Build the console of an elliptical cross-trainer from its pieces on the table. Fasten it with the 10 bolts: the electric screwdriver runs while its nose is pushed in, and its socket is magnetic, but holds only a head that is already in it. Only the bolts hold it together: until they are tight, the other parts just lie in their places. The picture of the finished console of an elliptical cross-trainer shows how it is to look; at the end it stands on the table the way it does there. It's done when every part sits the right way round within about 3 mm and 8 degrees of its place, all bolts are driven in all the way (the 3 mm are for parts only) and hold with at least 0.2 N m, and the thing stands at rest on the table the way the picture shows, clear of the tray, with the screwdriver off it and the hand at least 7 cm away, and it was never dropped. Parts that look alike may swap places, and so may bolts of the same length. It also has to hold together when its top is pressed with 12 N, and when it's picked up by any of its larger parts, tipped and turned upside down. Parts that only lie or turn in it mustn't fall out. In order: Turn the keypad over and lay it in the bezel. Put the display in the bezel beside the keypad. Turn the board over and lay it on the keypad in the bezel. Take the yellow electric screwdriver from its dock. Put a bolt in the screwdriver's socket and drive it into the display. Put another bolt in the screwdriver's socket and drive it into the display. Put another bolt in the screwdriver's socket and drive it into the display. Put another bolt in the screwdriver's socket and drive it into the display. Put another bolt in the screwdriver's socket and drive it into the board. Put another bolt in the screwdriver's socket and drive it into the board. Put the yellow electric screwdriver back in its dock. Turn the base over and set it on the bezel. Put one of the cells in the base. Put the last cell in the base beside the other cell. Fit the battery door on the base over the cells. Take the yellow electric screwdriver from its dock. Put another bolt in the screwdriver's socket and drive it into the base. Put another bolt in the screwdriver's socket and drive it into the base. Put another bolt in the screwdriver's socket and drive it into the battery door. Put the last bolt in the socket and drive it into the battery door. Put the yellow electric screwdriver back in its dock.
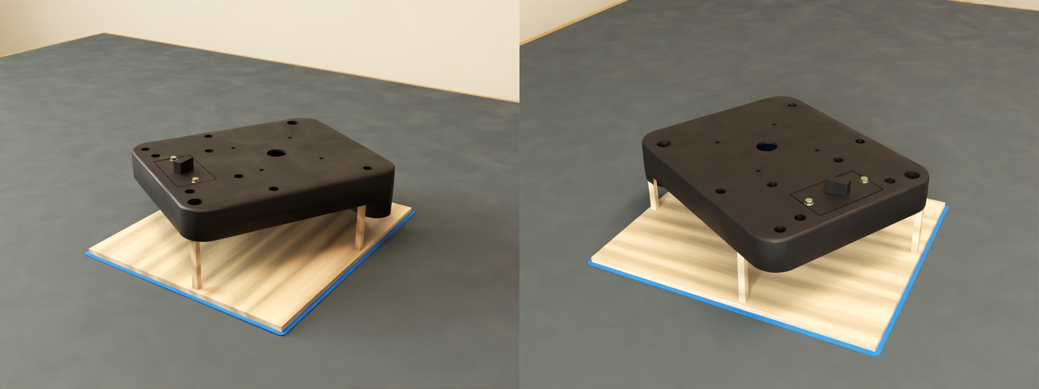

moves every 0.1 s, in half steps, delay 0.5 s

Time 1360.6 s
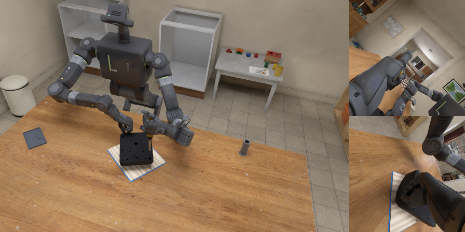C540 R446762520504597474599500514000t518539623i517552623m506544567r490541560l479541554e350722555 L474693485437487577574521564000t568406579i521466568m506470560r489475555l471457571e514739533

Rm500500502r500499503l500499502
Rt497500500i499502501
Rt497504499i499499500m500500499r500501499l501500499
Rt498506498i500497499m500500497r500500497l501501498
Rt498505499i500498500r500500497l501501498
Rt497502499i499500500m500500497r500501497l500501498
Rt497500500i499502501m500501498
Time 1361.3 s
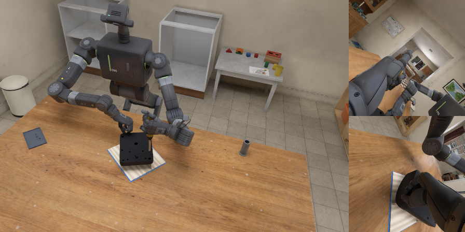C540 R446762520504597474599500514000t518539623i518552623m506544569r490541562l478540556e350722555 L474693485437487577574521564000t568406579i521466568m506470560r489475555l471457571e514739533

Rt497499500i499503501m500500499r500501499
Rt497498500i499504501m500500502r500500501l500500501
Ri499505502m500499503r500499502l500499502
Rt497497501m500500503r500499503l500499503
Rt497499500i499504501m500500503
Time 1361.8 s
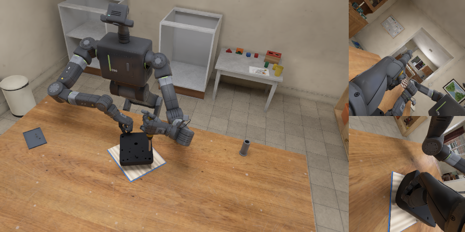C540 R446762520504597474599500514000t518540623i517552623m507544565r490542558l479541553e350722555 L474693485437487577574521564000t568406579i521466568m506470560r489475555l471457571e514739533

Rm500500501
Rt497499500
Rt497500500i499503501
Rt497504499i499498500l501500499
Rt498508497i500495498m500500497r500501498l501501498
Rt498508498r500500497
